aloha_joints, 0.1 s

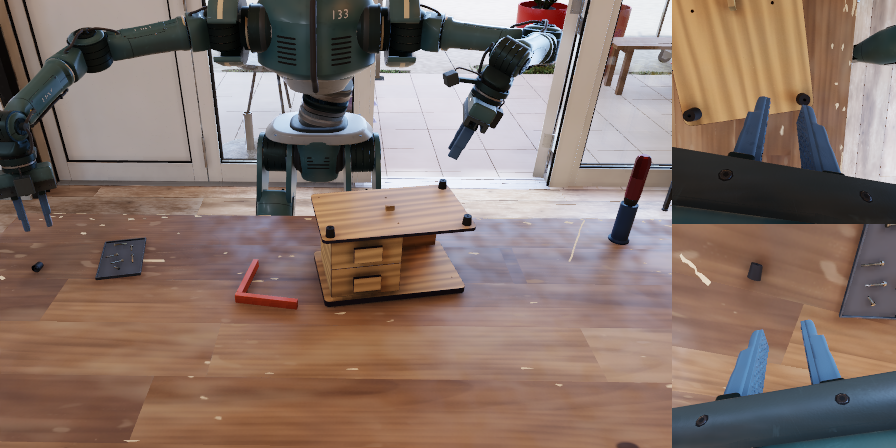R joints 79 71 -94 61 -81 70 140, 472 -574 133, 11 6 -99, -48 88 0, 32. L joints 81 75 -74 107 -69 89 -67, 399 303 277, -6 -37 -93, -99 17 0, 26. Torso joints 424. Base. Camera 1469 74 753, -85 -1 -53, -2 100 0
[1.417, 1.302, -1.294, 1.867, -1.211, 1.556, -1.162, 0.24, 1.372, 1.241, -1.641, 1.071, -1.417, 1.215, 2.443, 0.29, 0.424, 0.000, 0.000, 0.000]

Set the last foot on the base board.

[1.417, 1.302, -1.295, 1.865, -1.211, 1.556, -1.163, 0.24, 1.303, 1.302, -1.639, 1.091, -1.386, 1.083, 2.648, 0.29, 0.424, 0.000, 0.000, 0.000]
